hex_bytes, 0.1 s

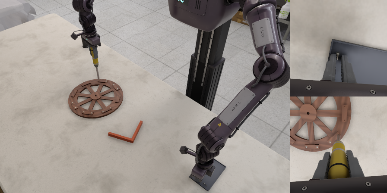R -290 775 1117, 0 100 -1, -65 1 76, 29. L 218 963 485, 0 100 0, 57 0 82, 9. Base. Camera 1739, -1 70 71, 100 1 0

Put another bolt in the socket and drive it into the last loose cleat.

8087EE8117F77F5801FFA800800800800800800E98800800800
